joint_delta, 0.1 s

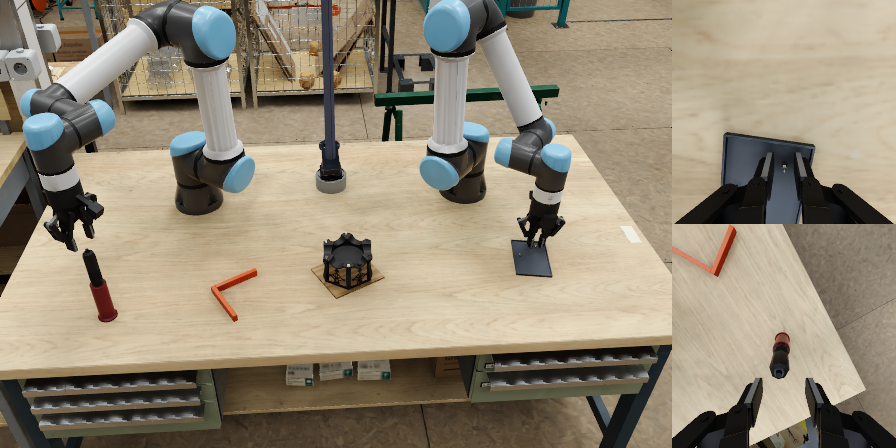R joints -35 3 99 102 90 -95, 554 -602 264, 0 1 -100, 86 -50 -1, 46. L joints -50 -3 148 145 90 -51, 358 564 28, 0 0 -100, 3 100 0, 22. Camera 1720 -78 1168, -79 4 -61, 6 100 -1

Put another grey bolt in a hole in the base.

L500502501503500500492
